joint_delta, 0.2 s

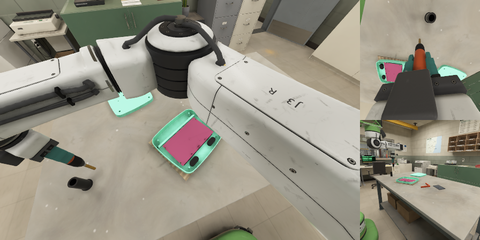R joints -11 90 -91 90 89 -89 -39, 726 448 1047, 1 0 -100, 64 77 0, 30. Torso joints 479. Base. Head -20 56. Camera 509 172 1388, 52 -19 -83, -34 -94 0

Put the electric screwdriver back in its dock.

R501501501500501499500471 B497537499
